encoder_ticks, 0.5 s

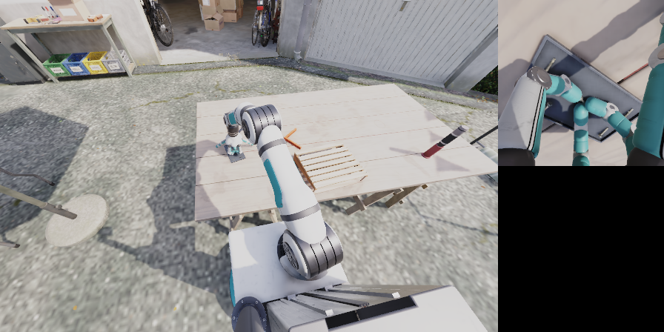R joints -12 60 70 0 50 -163, 709 133 762, 0 0 -100, -100 10 0, 10, tips 0 -13 132, 113 -37 129, 8 11 133, -8 11 132, -113 -36 129. Torso joints 637. Base. Head -11 55. Camera 14 174 1573, 57 -11 -82, -18 -98 0
1916,2734,2841,2049,2615,197,10,0,-13,132,113,-37,129,8,11,133,-8,11,132,-113,-36,129,637,0,0,2048,1927,2670

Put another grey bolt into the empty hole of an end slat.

1916,2738,2840,2048,2614,198,3,0,-9,131,103,-33,137,5,8,131,-5,7,130,-103,-33,138,637,0,0,2048,1927,2670
